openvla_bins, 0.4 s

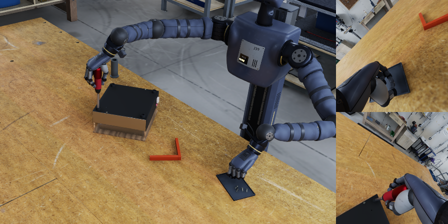R -298 -122 1800, -4 82 58, -93 18 -33, 21, tips 15 27 124, 25 63 125, 6 62 125, -10 43 56, -22 42 51. L 271 264 1709, -6 83 55, 82 -27 50, 0, tips 18 -40 106, 19 -52 108, 7 -45 63, -10 -43 56, -22 -41 51. Base. Camera 1152, 6 -83 -55

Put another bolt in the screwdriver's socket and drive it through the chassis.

128 128 128 128 128 128 15 128 128 128 128 128 128 128 128 128 128 128 128 128 128 128 129 129 126 121 205 178 0 128 128 128 128 128 128 128 128 128 128 128 128 128 128 128 128 128 128
